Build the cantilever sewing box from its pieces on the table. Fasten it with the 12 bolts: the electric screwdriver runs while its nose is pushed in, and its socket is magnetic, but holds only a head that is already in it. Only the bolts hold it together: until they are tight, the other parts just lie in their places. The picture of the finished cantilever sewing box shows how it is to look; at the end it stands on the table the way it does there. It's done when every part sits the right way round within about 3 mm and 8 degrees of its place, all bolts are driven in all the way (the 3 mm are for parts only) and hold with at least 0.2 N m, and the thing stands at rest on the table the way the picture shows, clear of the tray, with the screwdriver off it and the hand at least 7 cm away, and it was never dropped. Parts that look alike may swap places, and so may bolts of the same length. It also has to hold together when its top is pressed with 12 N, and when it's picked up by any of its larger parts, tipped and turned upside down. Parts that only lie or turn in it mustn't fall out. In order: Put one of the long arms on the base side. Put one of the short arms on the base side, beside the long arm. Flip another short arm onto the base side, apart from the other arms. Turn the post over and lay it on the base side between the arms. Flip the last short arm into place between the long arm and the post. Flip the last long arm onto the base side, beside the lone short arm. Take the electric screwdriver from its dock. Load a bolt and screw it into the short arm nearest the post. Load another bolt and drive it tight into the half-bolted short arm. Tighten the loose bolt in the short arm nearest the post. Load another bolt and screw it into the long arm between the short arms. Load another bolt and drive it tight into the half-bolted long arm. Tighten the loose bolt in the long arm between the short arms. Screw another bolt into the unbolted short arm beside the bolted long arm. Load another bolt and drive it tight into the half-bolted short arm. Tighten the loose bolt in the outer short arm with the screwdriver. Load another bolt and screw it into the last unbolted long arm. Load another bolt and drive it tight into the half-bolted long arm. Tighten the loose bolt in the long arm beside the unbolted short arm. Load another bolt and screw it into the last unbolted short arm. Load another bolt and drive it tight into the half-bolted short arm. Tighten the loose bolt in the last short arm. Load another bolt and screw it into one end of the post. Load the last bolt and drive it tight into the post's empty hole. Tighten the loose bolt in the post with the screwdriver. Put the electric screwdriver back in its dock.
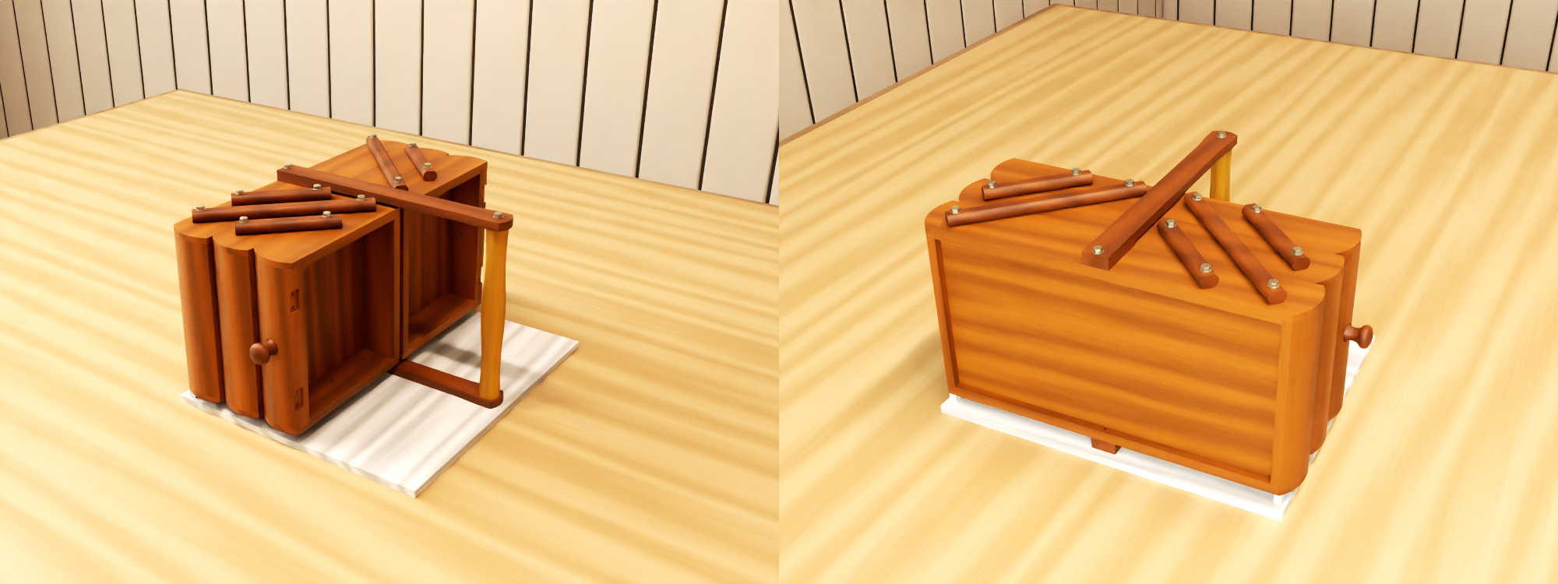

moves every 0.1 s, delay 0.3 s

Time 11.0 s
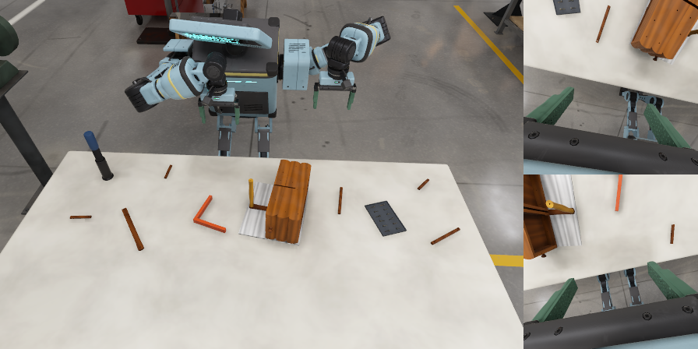C546 R459691506500600500400500506110e391670518 L559682514500600500400500506110e603640576

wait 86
R500495500 L500496500
R500487500e500488502 L500488501e501491501
R500479501499500500500e500478504 L500479501499500500500e501482501
R500473501e500472505 L500473501e501473502
R500471501e500470506 L500471501e499468503
R500469501e501468507 L500469500e499464503
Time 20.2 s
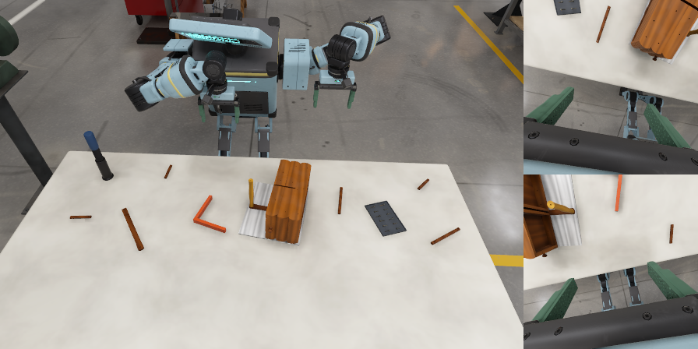C546 R459689506500600500400500506110e391668518 L559679514500600500400500506110e603639576

R500470500e501469508 L500470500e500463503
R500475500e501474508 L500474500e501465502
R500482499 L500481499e503471500
R500491499 L500491499e504479498
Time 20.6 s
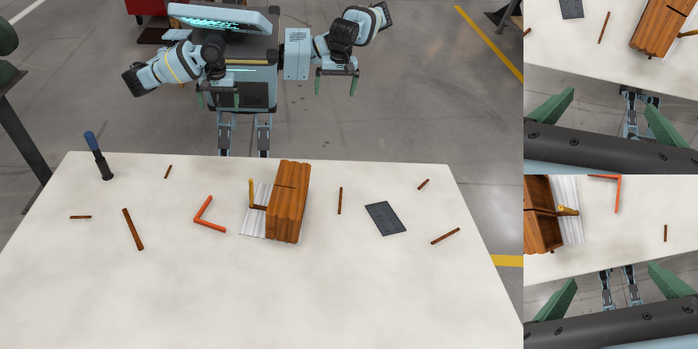C546 R459676506500600499400500506110e391655521 L559666515500600499400500506110e601626578

R500499498501500500500e502500502 L500499498501500500500
hold
L500502499
hold
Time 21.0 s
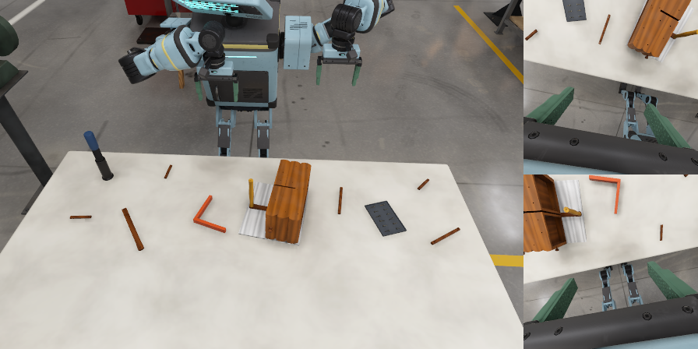C546 R459667506500600499400500506110e391644524 L559658515500600499400500506110e601615579

hold
R500499501
hold
hold
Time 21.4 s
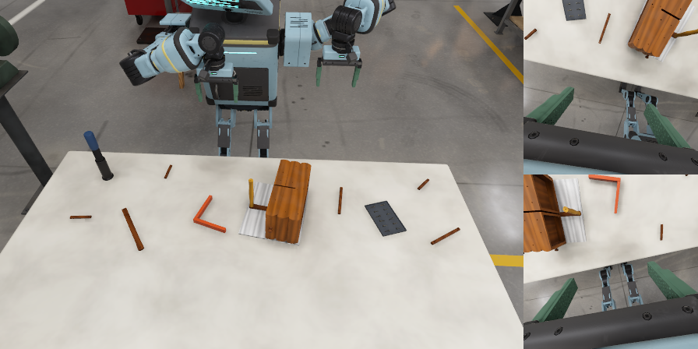C546 R459668505500600500400500506110e392646523 L559658514500600500400500506110e601613578

L499500500500499501500
L498501500499499503500
L497501500499498504500
L496501500499496506500e504503504
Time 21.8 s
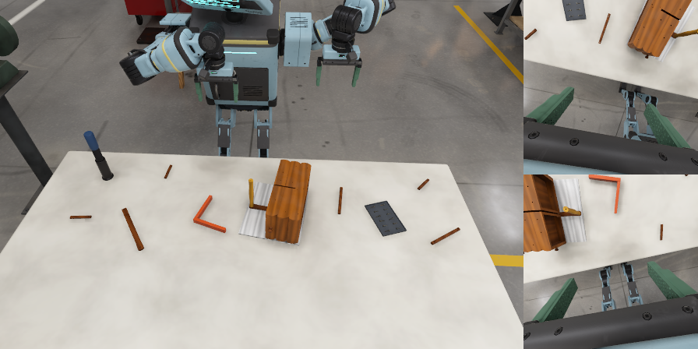C546 R459668506500600500400500506110e392646523 L559658514500600500400500506110e601613578

L494501500498495508500
L492501499498495510500e505505508
L491502499498494512500e504505509
L489500498498492514500e506506510
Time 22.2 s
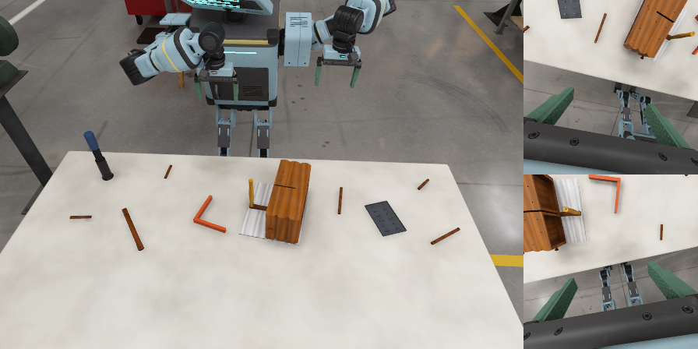C546 R459668506500600500400500506110e392646523 L557659514494600499400494502110e602615579

L487499498498491515500e507508510
L486498496498490517500e508510510
L485496495498489519500e508512511
L484493494498488521500e509513512
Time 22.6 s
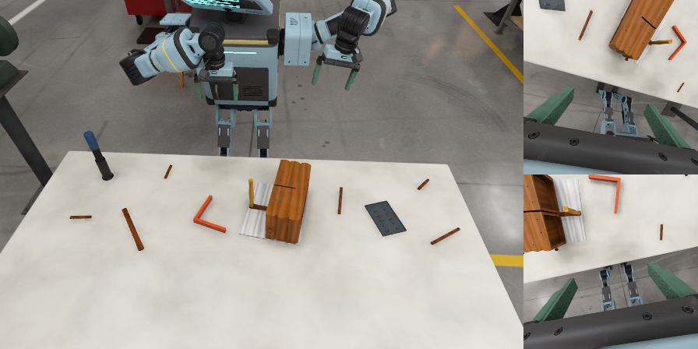C546 R459668506500600500400500506110e392646523 L553659513477597494403477493110e604617583

L483491493498487523500e509515512
L483487491499486525500e509516511
L485485489500485527500e509519510
L486482486501484529500e509520509
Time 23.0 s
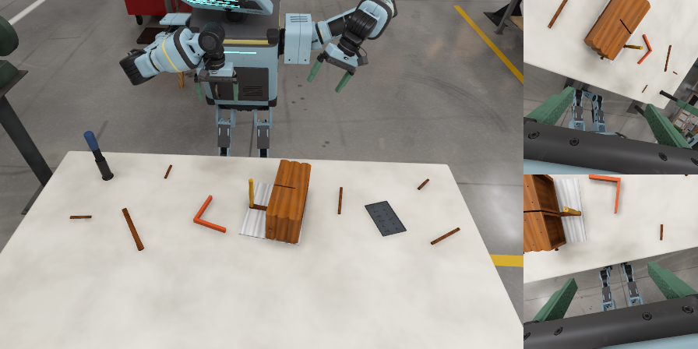C546 R459668506500600500400500506110e392646523 L547658511453587486416451479110e608622587

L488479485503484530500e509521507
L491476484504484531500e508522506
L494475482506483533500
L498476480508483534500e507526502
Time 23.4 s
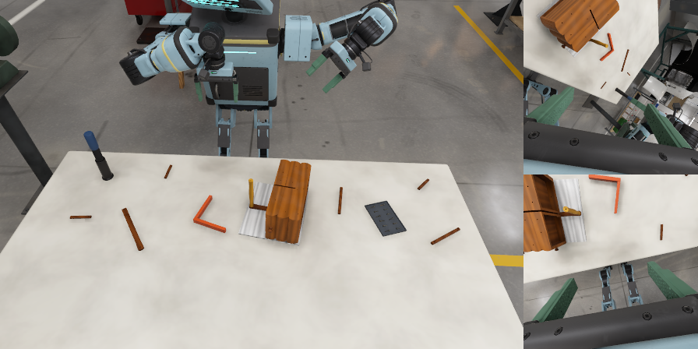C546 R459668506500600500400500506110e391646523 L540651507427563472448423463110e612629591

L502476478509483534500
L505479476511483535500
L507483474514484536500
L509488472517485536500
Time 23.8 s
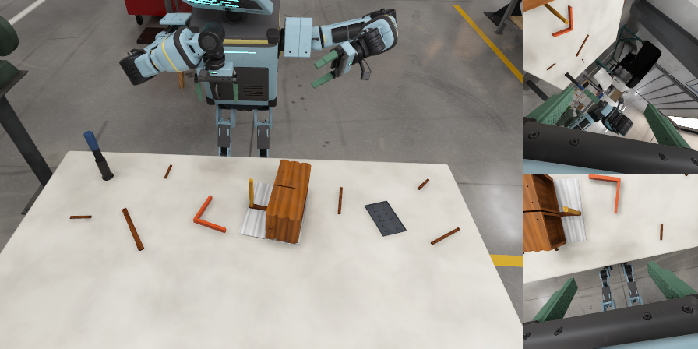C546 R459668506500600500400500506110e391646523 L537641499414526456500414448110e615640593

L511495471520486536500
L510503471523487536500
L507510471527489537500
L504519472532491538500
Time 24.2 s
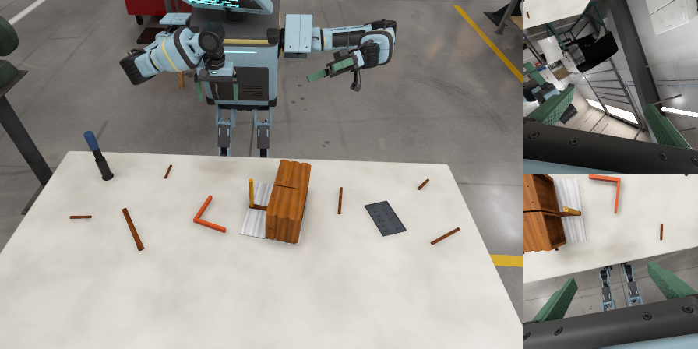C546 R459668506500600500400500506110e392646523 L540633488422494437554442439110e616649591

L500526475537494541500e497515481
Re500501500 L496530479539497543500e496509481
L493530483539498542500
L492534487540499543500e497504485
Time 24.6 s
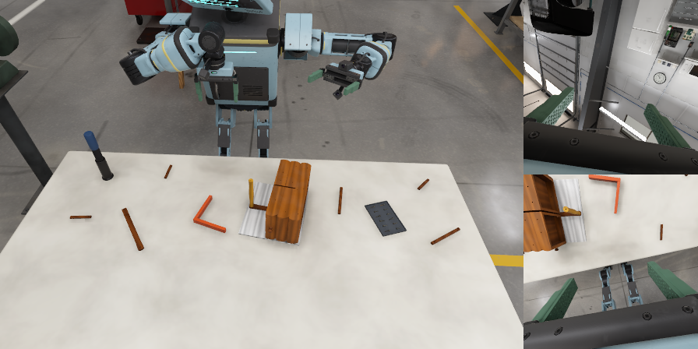C546 R459668506500600500400500506110e392646523 L544638476441485420580507440110e616659584

L492525493537498541500
L492525495535498539500e498499490
L491525497534497537500
L492521497533496536500e498497491
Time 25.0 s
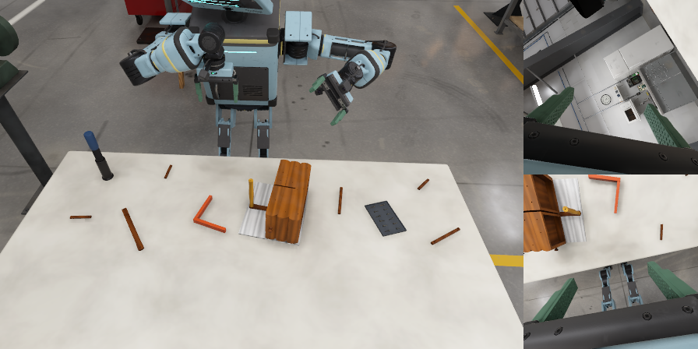C546 R459668506500600500400500506110e392646523 L541651468449500414552580469110e615662576

L492521499534494535500
L493520500534493533500e497496491
L493521502534491530500
L493521503533490527500e497495491
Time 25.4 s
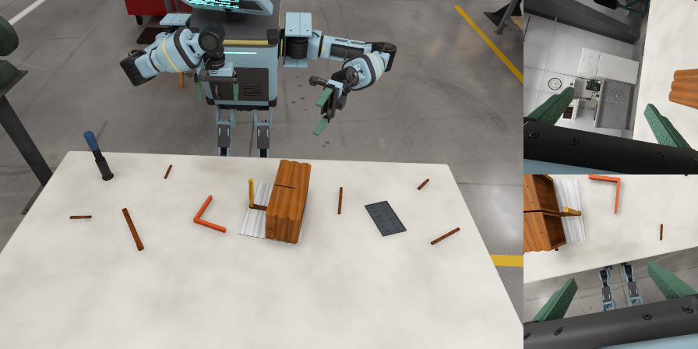C546 R459668506500600500400500506110e392647523 L537661466448516416498598519110e614662572

L492523505534489524500
R500500500 L494521508534487521500e496493489
L494522512535485517500
L496521515534485512500e495491488
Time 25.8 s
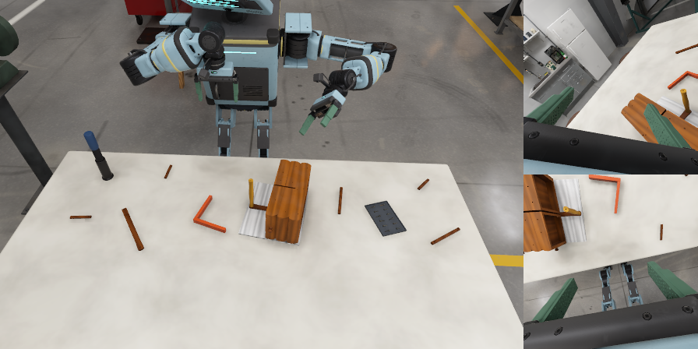C546 R459668506500600500400500506110e392647523 L534670467448534422453565559110e612660568

L498518518532485507500
L500516520530486503500
L502514522527487500500
L504510523524487498500e495490491
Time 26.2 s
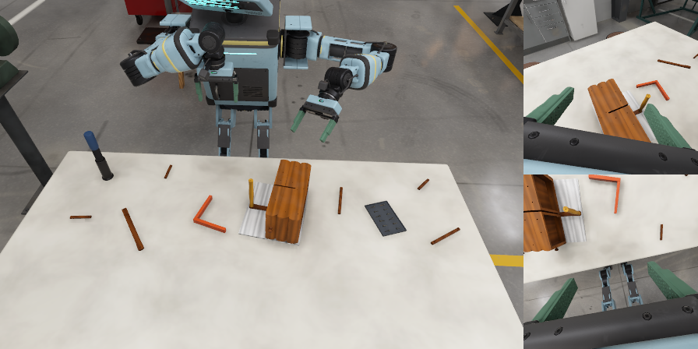C546 R459668506500600500400500506110e392647523 L532680472451558435428515567110e610658564

L505507523521488497500
L506505522519489495500
L507504522518489494500
L507501521516490494500
